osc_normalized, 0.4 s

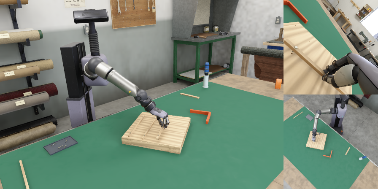R 544 -487 65, 12 4 -99, 94 -32 10, 0, tips 13 32 105, 20 43 105, 5 45 105, -9 35 51. Base. Camera 576 -1525 654, -13 92 -37, 99 12 -4

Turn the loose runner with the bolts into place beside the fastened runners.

[0.000, 0.000, 0.000, 0.000, 0.000, 0.000, 1.00, 0.000, 0.000, 0.000, 0.000, 0.000, 0.000, 0.000, 0.000, 0.000, 0.000, 0.000, 0.000, 0.000, 0.000, 0.000]
